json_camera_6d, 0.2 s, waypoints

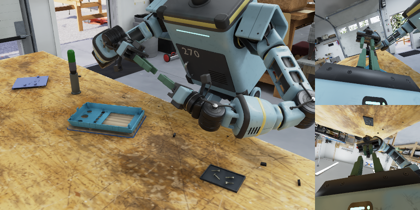R -23 -121 1037, 65 61 -46, 51 9 85, 28. L 19 -86 1010, -68 -57 46, 50 11 86, 10. Base. Camera 597, -1 -90 -44
{"right": {"position": [-0.023, -0.121, 1.037], "rotation": [-0.561, 0.789, 0.250, 0.512, 0.094, 0.854], "gripper": 0.028}, "left": {"position": [0.019, -0.086, 1.010], "rotation": [0.543, -0.813, -0.212, 0.498, 0.108, 0.860], "gripper": 0.010}, "base": [0.000, 0.000, 0.000]}

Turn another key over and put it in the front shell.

{"right": {"position": [-0.010, -0.112, 1.027], "rotation": [-0.559, 0.797, 0.227, 0.500, 0.105, 0.860], "gripper": 0.024}, "left": {"position": [0.018, -0.087, 1.009], "rotation": [0.558, -0.798, -0.226, 0.496, 0.102, 0.862], "gripper": 0.007}, "base": [0.000, 0.000, 0.000]}
